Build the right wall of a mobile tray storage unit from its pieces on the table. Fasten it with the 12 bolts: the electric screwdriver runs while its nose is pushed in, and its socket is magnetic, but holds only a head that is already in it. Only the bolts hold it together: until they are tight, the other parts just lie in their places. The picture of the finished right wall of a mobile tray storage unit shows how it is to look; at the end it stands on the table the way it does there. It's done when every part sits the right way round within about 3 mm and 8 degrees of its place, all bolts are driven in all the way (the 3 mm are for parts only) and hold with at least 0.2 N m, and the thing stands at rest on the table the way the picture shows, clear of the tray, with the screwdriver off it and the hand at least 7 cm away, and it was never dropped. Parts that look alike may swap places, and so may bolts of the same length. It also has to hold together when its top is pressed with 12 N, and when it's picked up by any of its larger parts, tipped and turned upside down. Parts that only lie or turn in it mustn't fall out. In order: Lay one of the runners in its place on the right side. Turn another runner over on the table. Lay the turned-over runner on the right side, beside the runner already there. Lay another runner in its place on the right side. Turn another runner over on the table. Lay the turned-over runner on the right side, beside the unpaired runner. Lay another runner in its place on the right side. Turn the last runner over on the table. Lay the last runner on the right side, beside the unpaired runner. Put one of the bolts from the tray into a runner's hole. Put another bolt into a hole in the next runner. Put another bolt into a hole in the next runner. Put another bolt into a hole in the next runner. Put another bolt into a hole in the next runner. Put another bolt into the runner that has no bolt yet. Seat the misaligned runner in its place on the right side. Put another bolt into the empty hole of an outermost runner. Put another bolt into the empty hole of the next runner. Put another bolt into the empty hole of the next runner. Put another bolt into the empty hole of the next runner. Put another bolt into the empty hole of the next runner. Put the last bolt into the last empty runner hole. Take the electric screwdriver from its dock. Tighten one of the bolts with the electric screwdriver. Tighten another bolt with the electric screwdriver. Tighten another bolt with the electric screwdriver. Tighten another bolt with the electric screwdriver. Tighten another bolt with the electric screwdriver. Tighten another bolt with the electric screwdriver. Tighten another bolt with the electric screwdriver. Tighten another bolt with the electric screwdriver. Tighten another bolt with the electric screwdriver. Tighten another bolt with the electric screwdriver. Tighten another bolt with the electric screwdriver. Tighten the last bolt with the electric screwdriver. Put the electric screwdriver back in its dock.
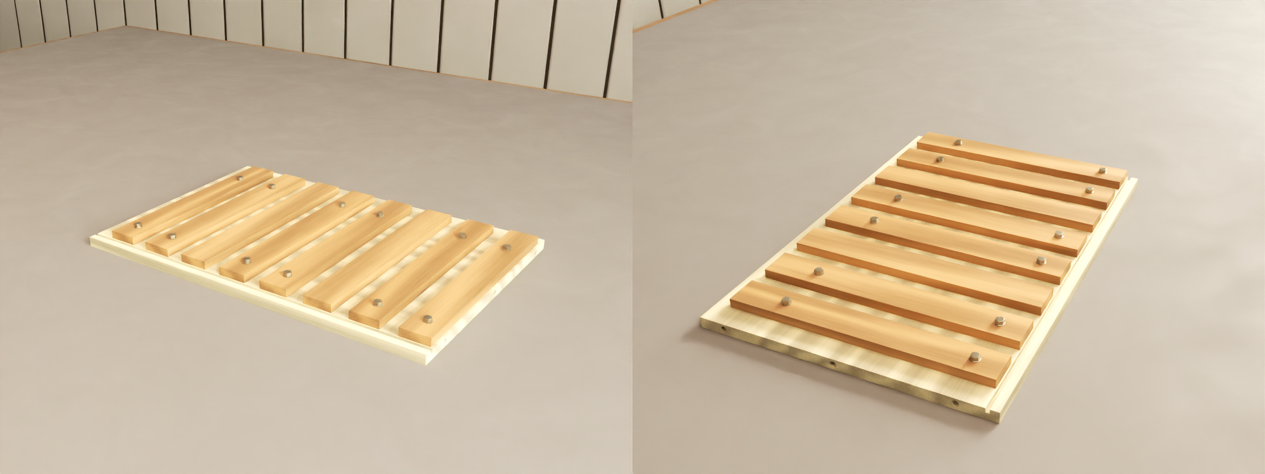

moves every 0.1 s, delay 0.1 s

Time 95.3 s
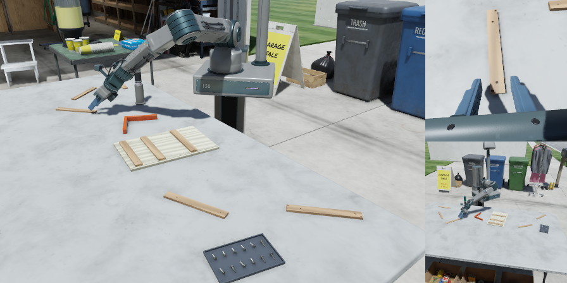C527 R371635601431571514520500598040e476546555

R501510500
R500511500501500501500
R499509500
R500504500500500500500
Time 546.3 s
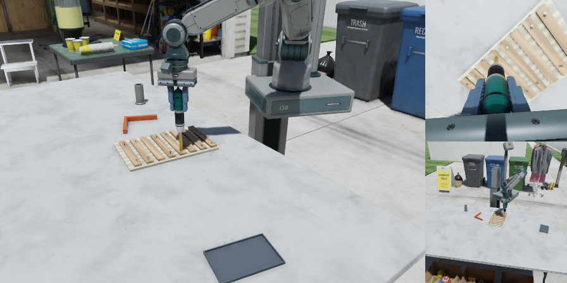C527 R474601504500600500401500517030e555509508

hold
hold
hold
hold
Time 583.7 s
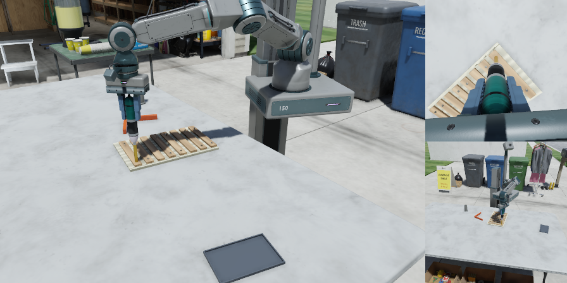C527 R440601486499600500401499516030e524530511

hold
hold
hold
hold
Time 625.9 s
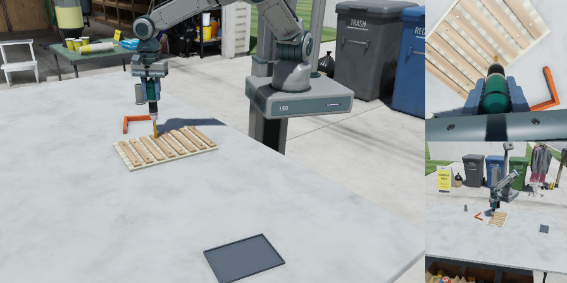C527 R449601528500600501401500517030e530510520

R508503506496500506500
R512503509493501509500
R515503511492501510500
R515504511492501510500
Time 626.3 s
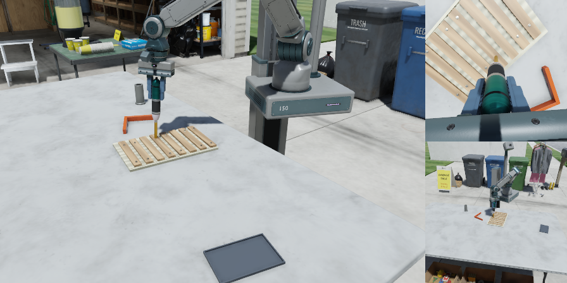C527 R453601532488599492402490518030e537501524

R515506512492500510500
R515507512491500509500
R514507511492500509500e503479526
R513507509493499508500
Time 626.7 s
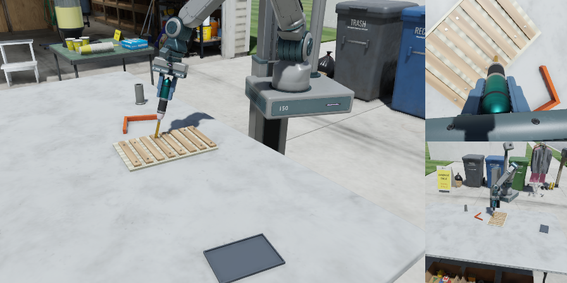C527 R459603536471593478405476521030e541490536

R511507508495499506500
R509506507496499504500
R506503505498500501500
R505501503500500500500
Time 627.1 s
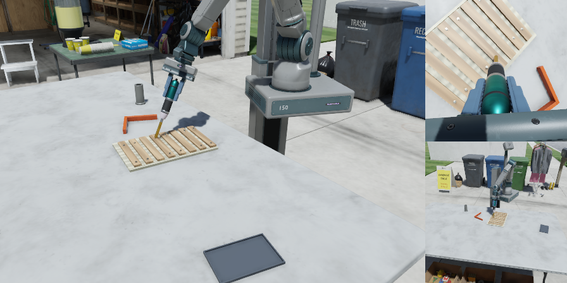C527 R463604539463588471408469522030e541486544

R504497502
R502494501501500498500
R498490499502500496500
R493488495506500492500
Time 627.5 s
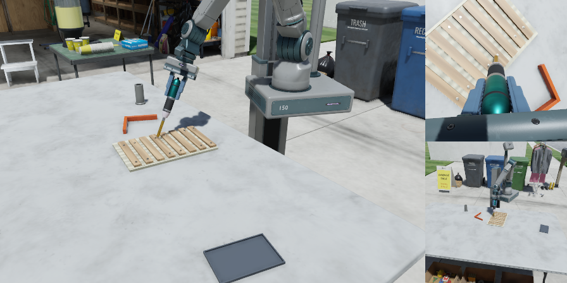C527 R463602539466590473407471521030e542485544

R488486491510501487500
R484487488514501483500
R482488487516500481500
R484492489514500484500
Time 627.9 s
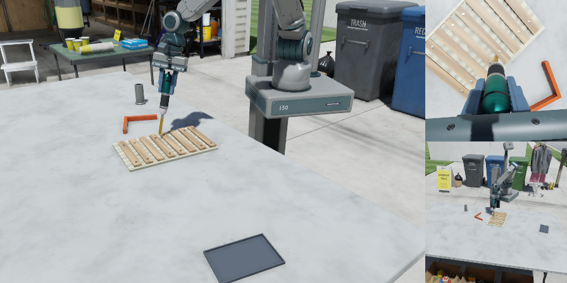C527 R458597535488599491402490518030e540495529

R489498492510500489500
R494501496505499494500
R498501498502499497500
hold
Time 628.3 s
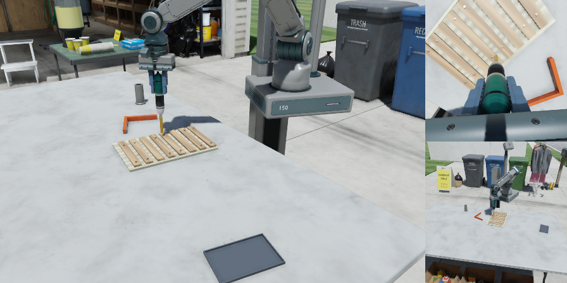C527 R454597533500600501401500517029e535503523

hold
hold
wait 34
R503499500
R506500500
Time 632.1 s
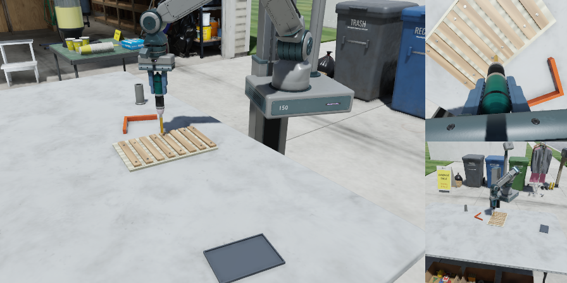C527 R455597533500600501401500517029e535503523

R507500500
R506500500
R504501501501500500500
R502502501
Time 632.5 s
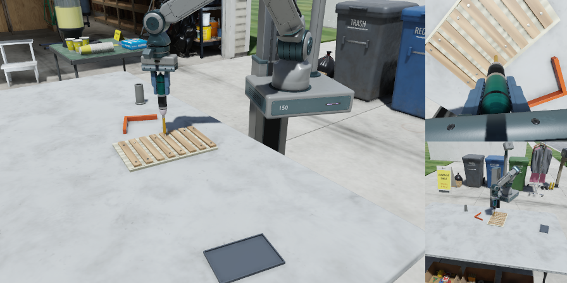C527 R457598533500600501401500517029e537502523

R500504500
R500505500
R500506501
R500506501
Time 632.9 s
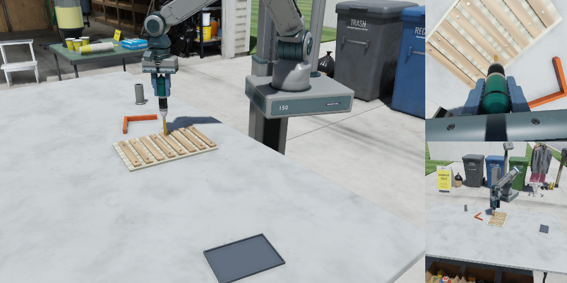C527 R457599533500600501401500516029e536502523

R500506500
hold
hold
hold
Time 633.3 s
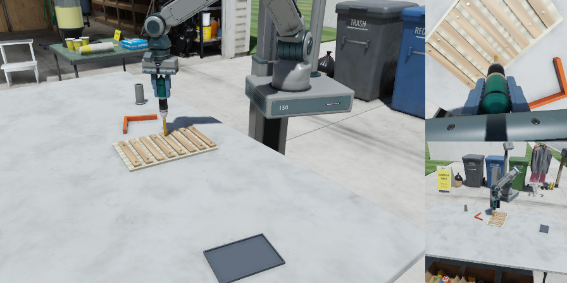C527 R457600533500600501401500517029e536503522

hold
hold
hold
hold
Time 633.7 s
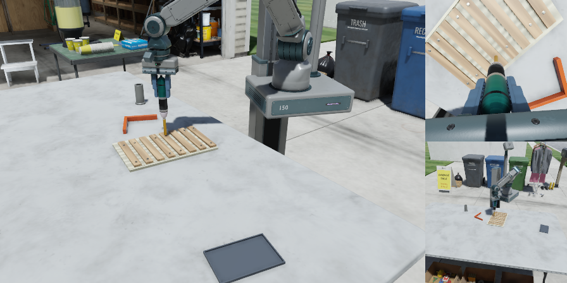C527 R457600533500600501401500517029e536503522

hold
hold
R501504500
hold
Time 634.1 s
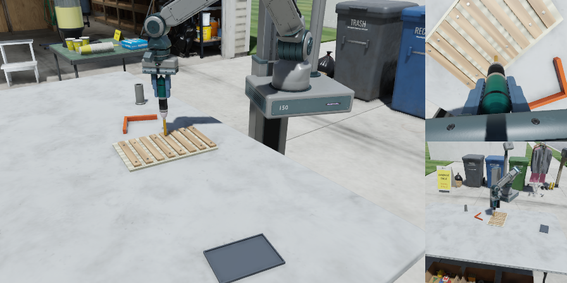C527 R457600533500600501401500517029e536503522

hold
R500504500
hold
hold
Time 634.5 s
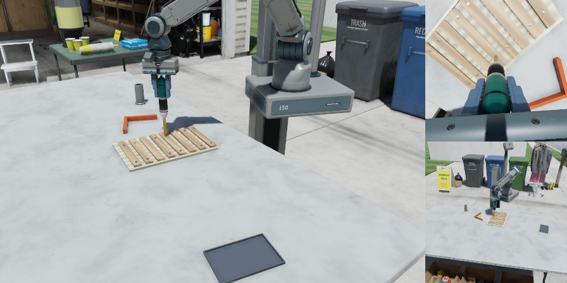C527 R457600533500600501401499517029e536503522

hold
R500504500
R500505500
hold
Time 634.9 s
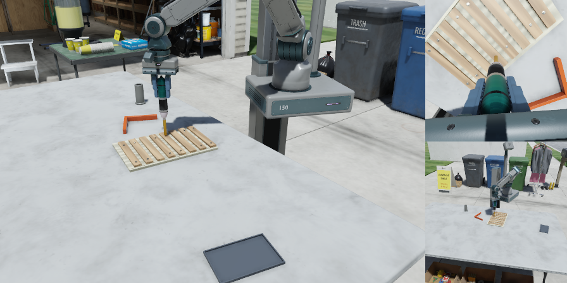C527 R457600533500600501401500517029e535503522

hold
hold
R500504501
hold
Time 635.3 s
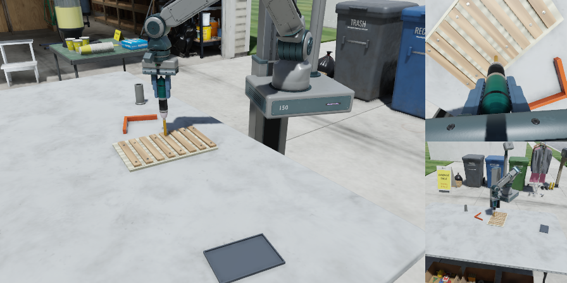C527 R457601533500600501401500516029e535503522

hold
R500504500
hold
hold
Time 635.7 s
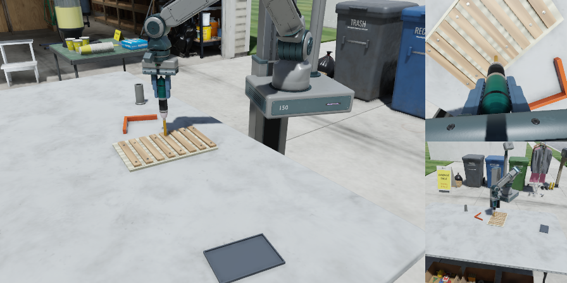C527 R457601533500600501401500517029e535503522

hold
hold
hold
hold
